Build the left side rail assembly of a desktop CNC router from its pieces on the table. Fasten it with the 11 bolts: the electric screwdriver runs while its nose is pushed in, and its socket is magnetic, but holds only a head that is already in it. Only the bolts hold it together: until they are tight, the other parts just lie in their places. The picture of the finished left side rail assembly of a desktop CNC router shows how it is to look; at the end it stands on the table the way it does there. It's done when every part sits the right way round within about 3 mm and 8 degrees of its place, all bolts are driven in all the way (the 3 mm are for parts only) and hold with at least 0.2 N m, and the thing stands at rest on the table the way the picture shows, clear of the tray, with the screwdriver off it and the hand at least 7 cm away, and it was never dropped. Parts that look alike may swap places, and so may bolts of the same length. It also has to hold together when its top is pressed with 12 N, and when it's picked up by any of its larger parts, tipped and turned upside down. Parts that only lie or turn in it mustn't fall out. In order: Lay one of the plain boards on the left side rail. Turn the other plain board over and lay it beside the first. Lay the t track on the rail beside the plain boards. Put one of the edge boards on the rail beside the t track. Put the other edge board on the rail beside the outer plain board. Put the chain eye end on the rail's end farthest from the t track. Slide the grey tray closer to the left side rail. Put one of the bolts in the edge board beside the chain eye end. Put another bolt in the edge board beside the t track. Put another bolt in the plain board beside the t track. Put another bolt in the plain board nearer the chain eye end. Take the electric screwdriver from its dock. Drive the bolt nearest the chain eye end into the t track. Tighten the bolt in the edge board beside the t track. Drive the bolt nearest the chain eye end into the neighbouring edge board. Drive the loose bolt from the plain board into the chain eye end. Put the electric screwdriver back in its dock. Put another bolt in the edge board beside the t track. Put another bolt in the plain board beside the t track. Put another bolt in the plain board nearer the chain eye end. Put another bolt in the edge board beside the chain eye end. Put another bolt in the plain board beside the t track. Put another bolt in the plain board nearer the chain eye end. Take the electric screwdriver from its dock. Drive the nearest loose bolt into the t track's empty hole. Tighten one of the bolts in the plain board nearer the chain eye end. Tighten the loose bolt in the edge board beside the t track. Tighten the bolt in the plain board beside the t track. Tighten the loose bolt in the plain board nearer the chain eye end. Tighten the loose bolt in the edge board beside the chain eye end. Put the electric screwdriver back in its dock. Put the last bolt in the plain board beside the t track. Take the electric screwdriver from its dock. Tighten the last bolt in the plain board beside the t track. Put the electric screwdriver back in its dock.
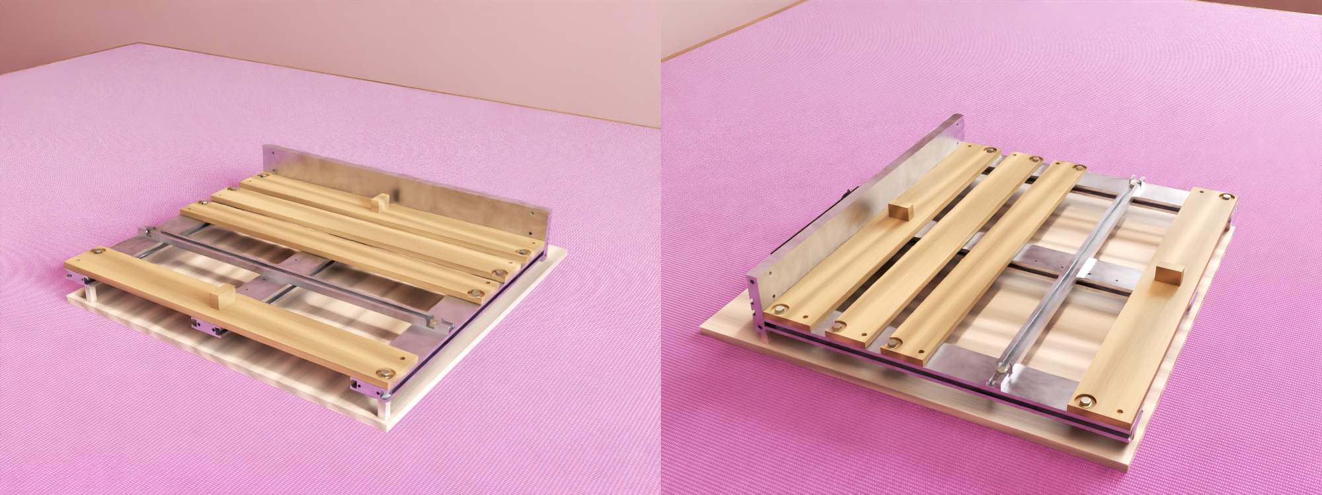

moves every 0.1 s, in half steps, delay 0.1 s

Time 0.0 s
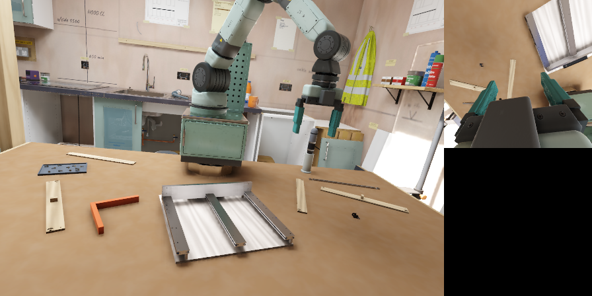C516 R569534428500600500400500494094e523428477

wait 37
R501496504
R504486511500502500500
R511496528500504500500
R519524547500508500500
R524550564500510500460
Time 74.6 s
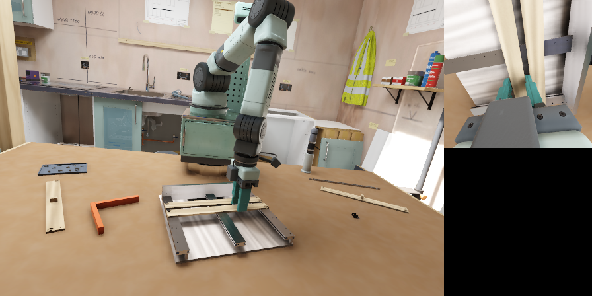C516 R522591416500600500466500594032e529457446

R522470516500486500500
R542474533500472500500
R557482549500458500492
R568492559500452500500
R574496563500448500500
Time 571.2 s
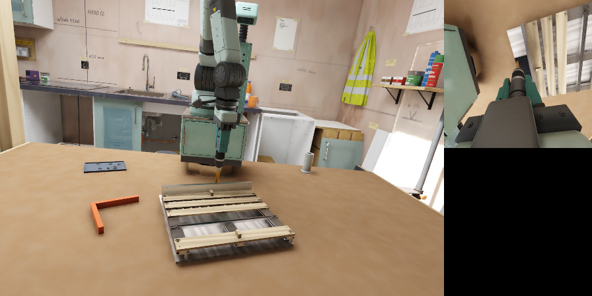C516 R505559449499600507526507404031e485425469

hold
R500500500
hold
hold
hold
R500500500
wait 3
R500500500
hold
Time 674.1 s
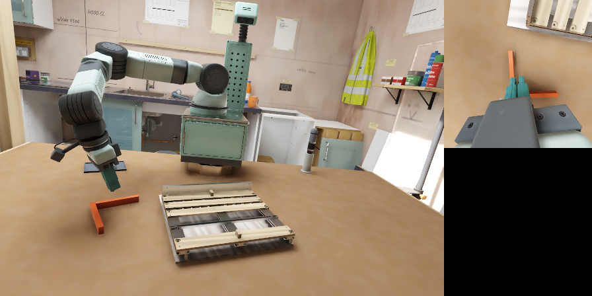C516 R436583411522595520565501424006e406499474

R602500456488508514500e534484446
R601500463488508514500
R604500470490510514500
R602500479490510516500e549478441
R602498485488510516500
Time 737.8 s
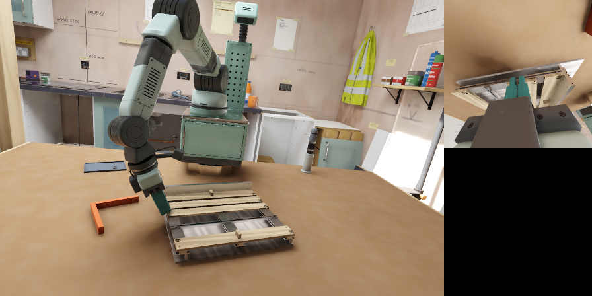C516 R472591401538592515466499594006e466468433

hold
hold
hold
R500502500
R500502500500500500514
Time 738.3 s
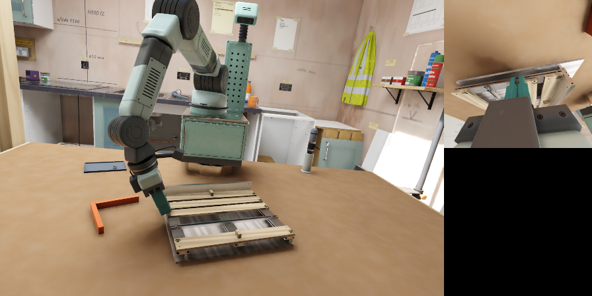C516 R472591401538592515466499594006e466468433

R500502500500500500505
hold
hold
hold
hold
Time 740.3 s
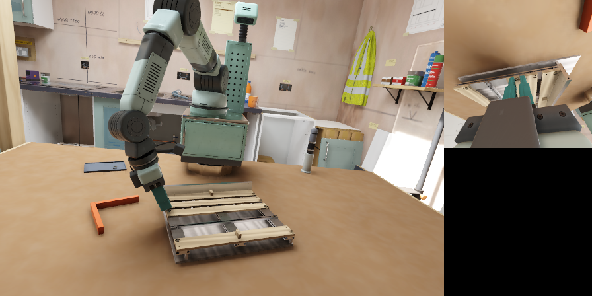C516 R471587402537592514467499594011e467464434

R461492537497544518500
R457498543498548520503
R453502544500550521500
R453504544503550522500
R455504545505548522496
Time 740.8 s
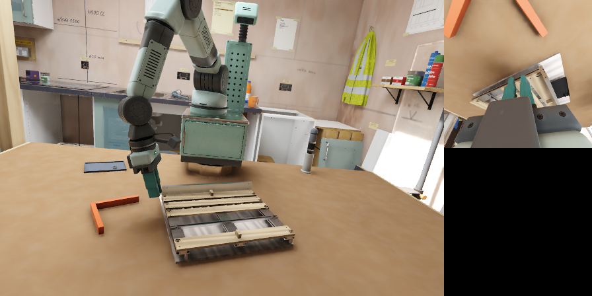C516 R461585411524597499506500600014e466454441

R456504549506548519500
R456504549506550519500
R458502548508548520500
R459504550512548519500
R460506552514548517500
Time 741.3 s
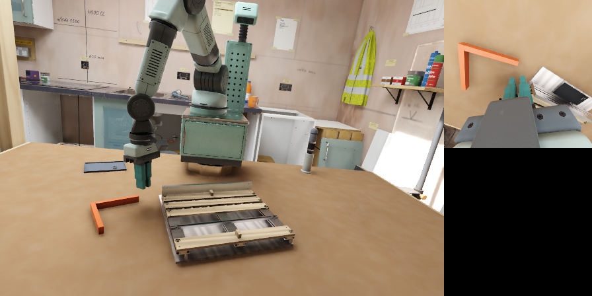C516 R449586424504600498550500587010e469450443

R460506554515548516500
R458504553515550516500
R458504553517548514500
R458502555518548511500
R460502554519548509500
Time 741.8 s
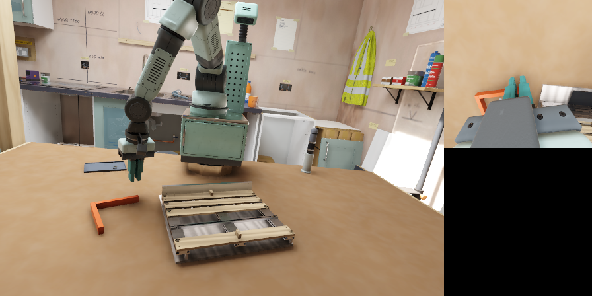C516 R438587438492599513583500555010e479456437

R460500554519550509500
R461500556521550506500
R463502555522548504500
R464504553521548502500
R466504552521548502500
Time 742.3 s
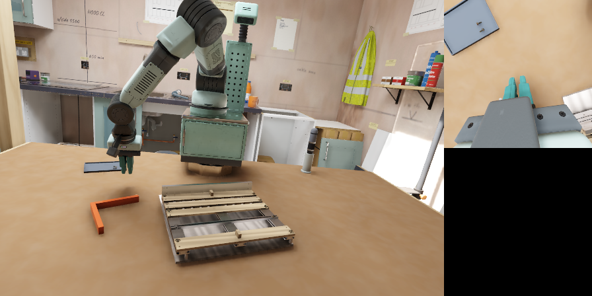C516 R427587453497594534599499512010e482470429

R468502552521548500500
R470502551520550496500
R469502549521550494500
R467502550520548492500
R469502549518548490500
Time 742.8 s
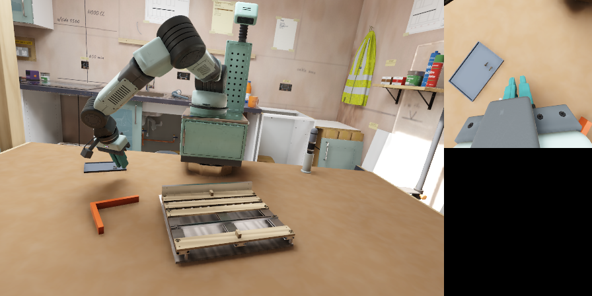C516 R419588467518585549594499466010e469485426

R467500550518550490500
R469502547517550488500
R472504544516548485500
R475504541514544485500
R477506534510540486500
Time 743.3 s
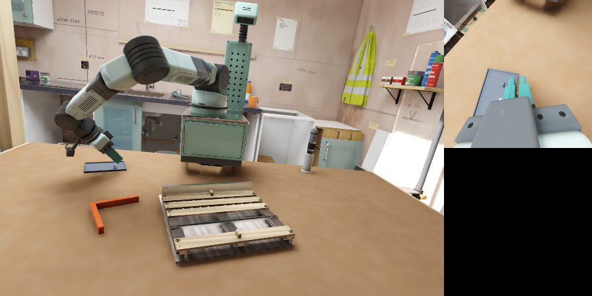C516 R410588480549573547569500428010e445498433

R480508529507534489500
R482510522505528490500
R488514514502518493500
R494514508501510498500
R499508502
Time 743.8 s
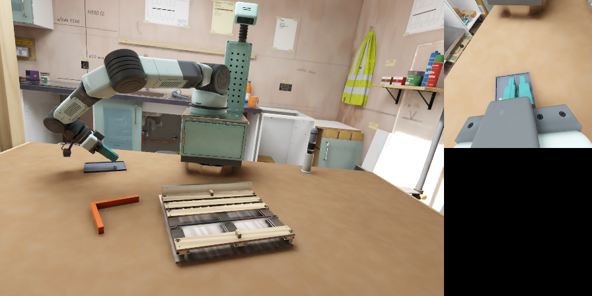C516 R405590487568564535546500411010e429506444

hold
hold
R500500500
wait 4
R500506500
R501516502
R501520502
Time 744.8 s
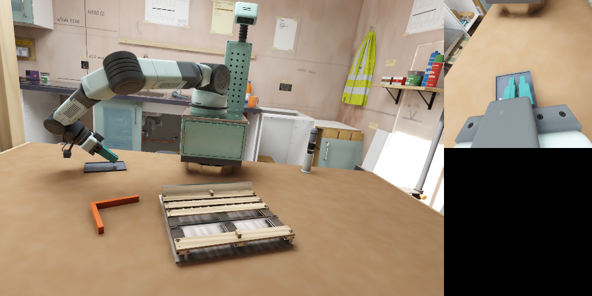C516 R405592487569564534544500410010e428508445

R501520502
R500516500
hold
hold
hold
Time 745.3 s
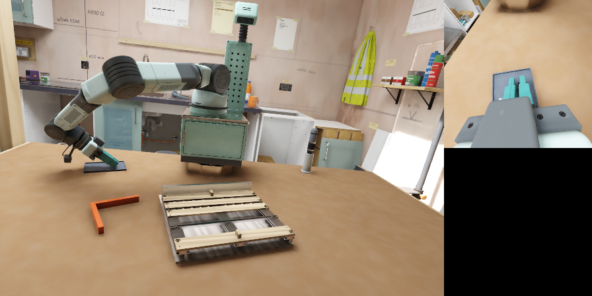C516 R405596487569564534544500410010e427511446

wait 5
R500502500
hold
R501502502
hold
R500502500
hold
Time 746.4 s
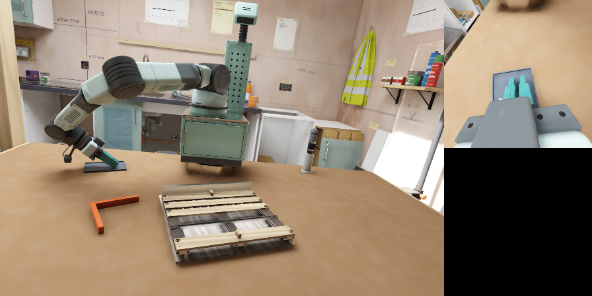C516 R405596488569564534544500410010e427511446

R500502500
hold
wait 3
Re486482510
R500500500500500500490
hold
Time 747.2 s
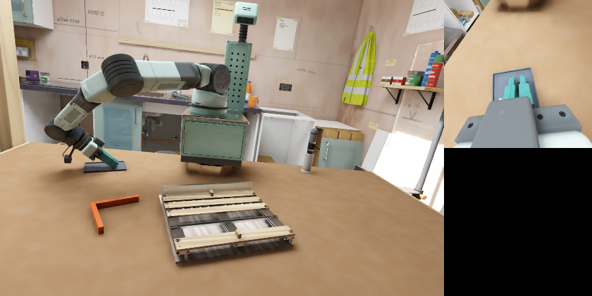C516 R405596488569564534544500410010e426509447

hold
hold
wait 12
R501490498500498500500
R504478493499492502500
R510474484496480507500
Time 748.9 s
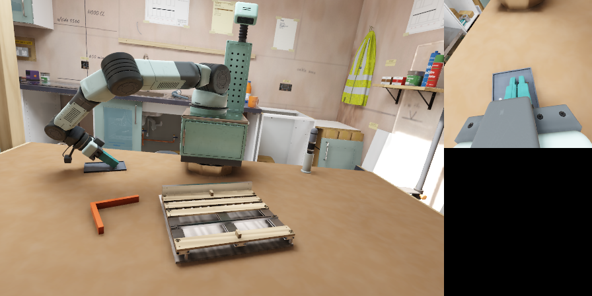C516 R405596487569564534545500411006e426508447

R518480476493468512500
R524486470490458514500
R527488465488452514500
R528492462486452515500
R529494460483452514500
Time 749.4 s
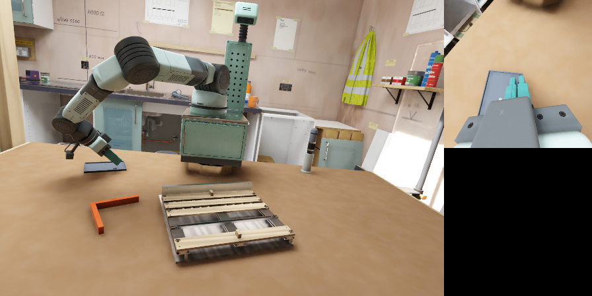C516 R410591481548574547570500429006e442496435

R529496460483450512500
R529496458482452510500
R528496456481452508500
R530498455481452508500
R528498456481452506500
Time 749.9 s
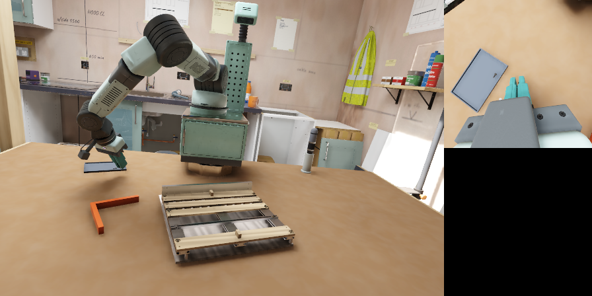C516 R418590469518586548595499467006e464482428

R530496453480452502500
R530496453479452500500
R531498453479452498500
R533498450478452496500
R535496450480452496500
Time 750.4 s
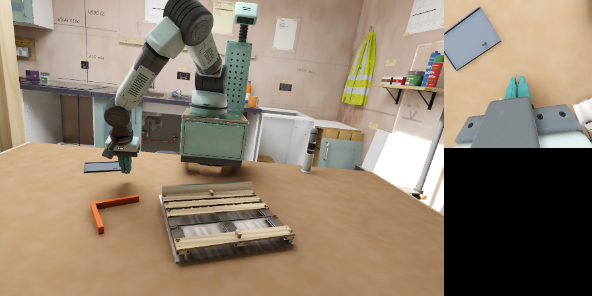C516 R426589457496594534599499513006e474467431

R535494450479452494500
R535496451481452491500
R538496453482452489500
R538496455482452489500
R538496455483452486500
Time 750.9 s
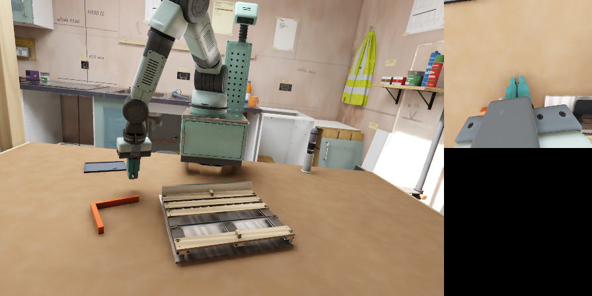C516 R436588444492599513583499555006e469454440

R540494452485452484500
R540494452486452483500
R541494456488452483500
R541494456490452480500
R541494456490452480500
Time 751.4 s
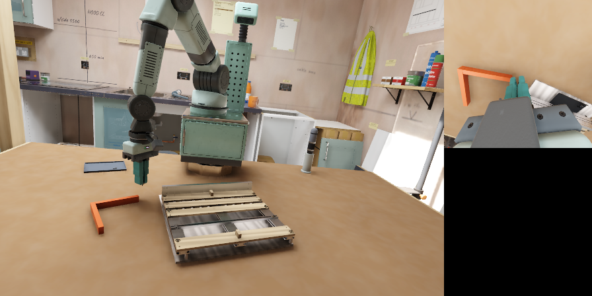C516 R447587431504600499550499586006e458449447

R541496458492452480500
R543496457495452478500
R542496460497452478500
R542494460498452480500
R539496463500454481500
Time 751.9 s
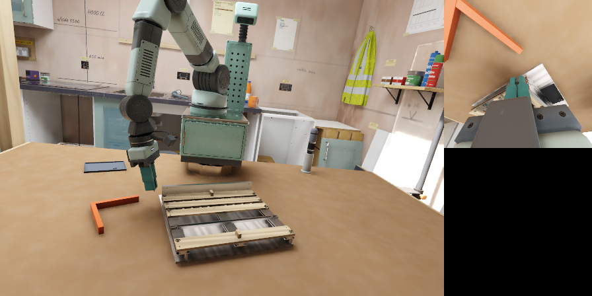C516 R458586420524597499507499600006e453452448

R534500469503460482500
R529502472504466484500
R525506480502470487500
R519512486501478491500
R510518491501490496500
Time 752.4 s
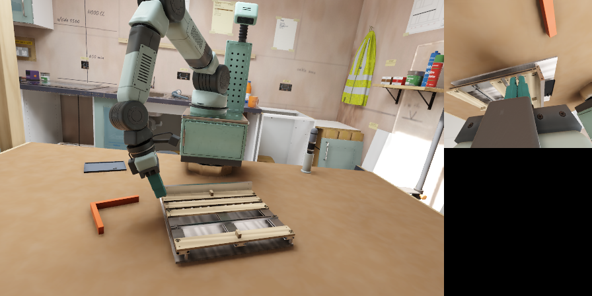C516 R467586412537592512471499596006e454459442

R503514495
hold
R500502500500500500500
hold
R500500500
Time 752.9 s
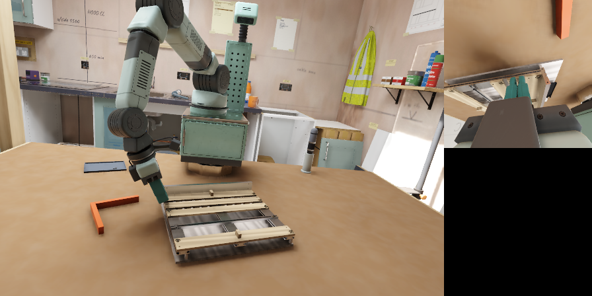C516 R468588411538591514466500594006e454463440

hold
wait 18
R501506502
R502512501
R502510501
hold
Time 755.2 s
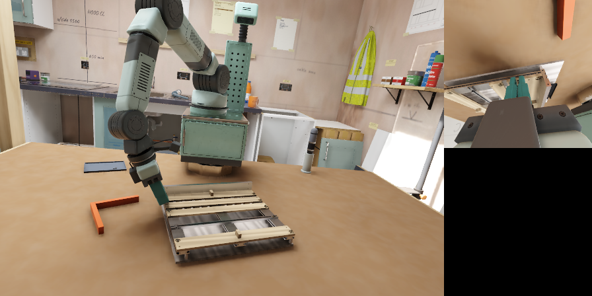C516 R468590411538591514466499594006e453464440

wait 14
R500500500500498500500
R498500499499496504500
R498500499497494505500
hold
hold
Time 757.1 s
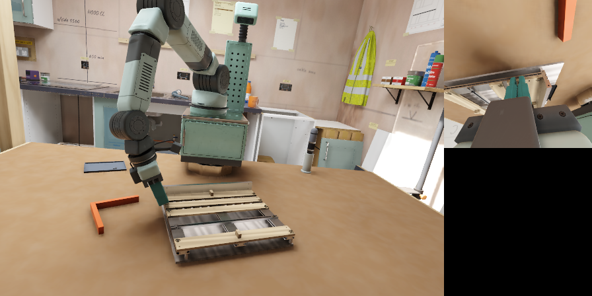C516 R468590411536592514464500593006e455463439

hold
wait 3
R502500499501500498500
R504500499504498493500
hold
R500500500501498498500
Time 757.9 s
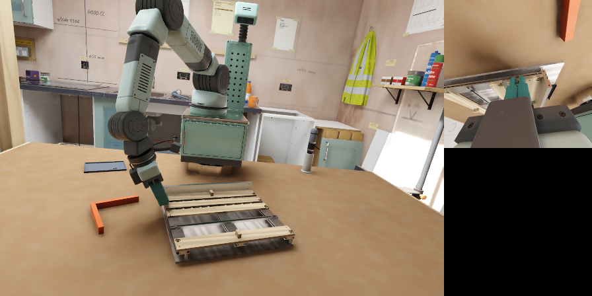C516 R468590411538591516462499593006e454464439

hold
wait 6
R500502500
hold
hold
R500502500
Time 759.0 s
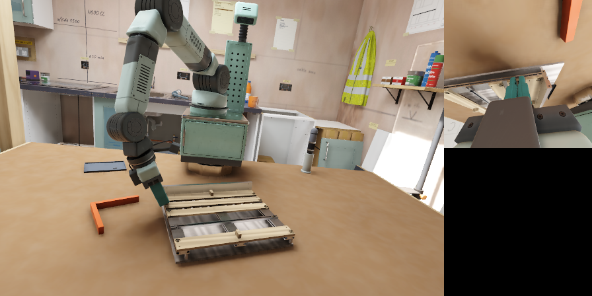C516 R469590411539591517462499592006e453465439

hold
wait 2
R499502498
hold
R500502500
hold
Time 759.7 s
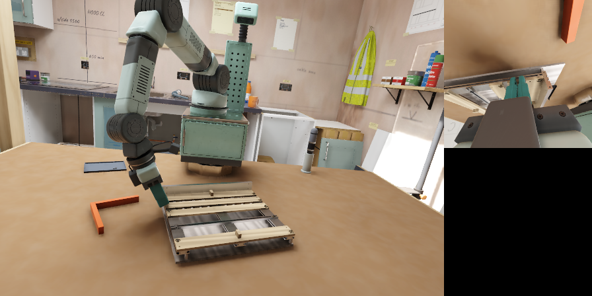C516 R468591411539591517462499592006e453465439

hold
R500502500
hold
R500500500
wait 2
Re515500493
hold
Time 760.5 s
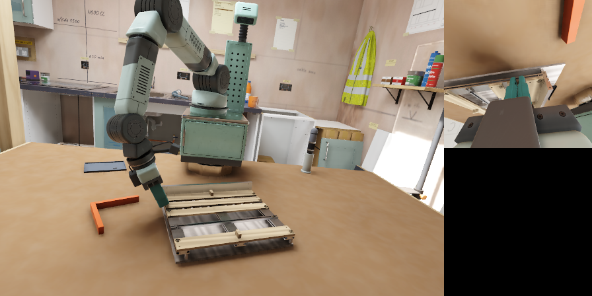C516 R468591411539591517462499592006e453466439

R500500500500500500514
R500500500500500500505
hold
hold
hold
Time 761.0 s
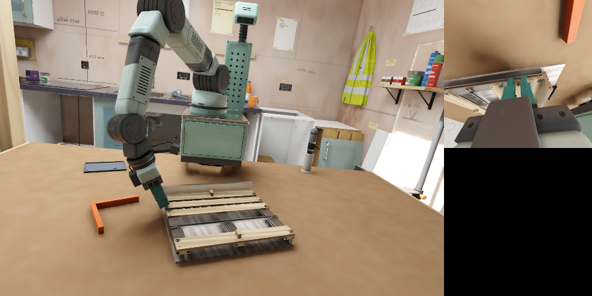C516 R469591411539591517462499592011e455465438

hold
hold
hold
hold
hold
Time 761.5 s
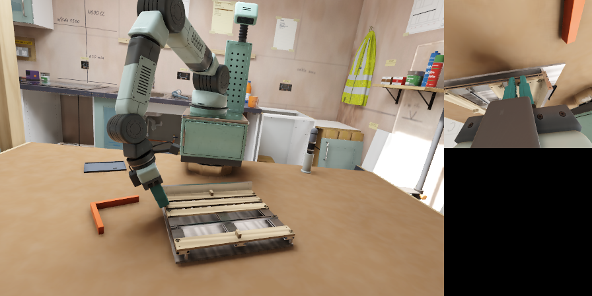C516 R469591411539591517462499592011e455465438

hold
hold
hold
hold
hold
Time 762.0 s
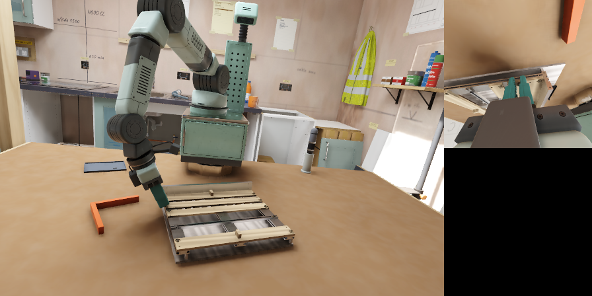C516 R469591411539591517462499592011e455465438

hold
hold
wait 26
R500498500
R501482502
R505464503
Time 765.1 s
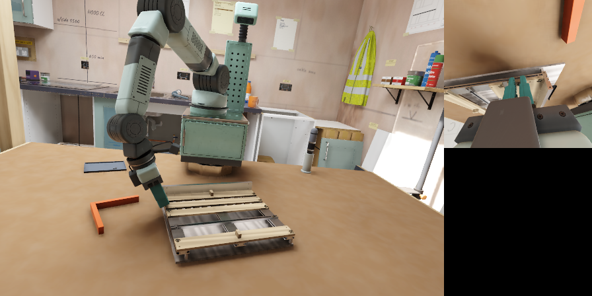C516 R469590411539591517462499592011e455465438

R524456509500494500500
R550456518499488502500
R575462527497484505500
R585472532497482505500
R559484522499488502500e530476508
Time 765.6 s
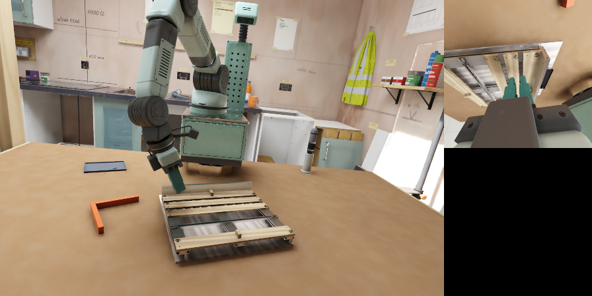C516 R481580415535592519454500589011e463454441

R524494509e495494506
R505498503500498500540e481500506
R538490514499492502540
R577480526497484505540
R595476531497480505538
